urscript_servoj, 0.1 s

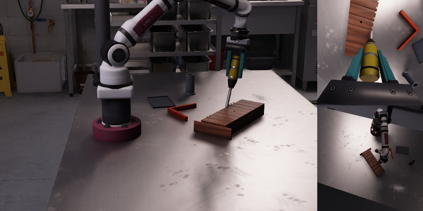R joints -21 44 68 -26 88 -64, 446 165 167, -10 -5 -99, -85 52 6, 37. Camera 49 -1636 621, 6 95 -30, 100 -6 -1
servoj([-0.3592, 0.7654, 1.1904, -0.4537, 1.5332, -1.1175])
rq_move(137)

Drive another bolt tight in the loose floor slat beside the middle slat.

servoj([-0.3624, 0.7772, 1.1664, -0.4653, 1.5559, -1.1226])
rq_move(168)
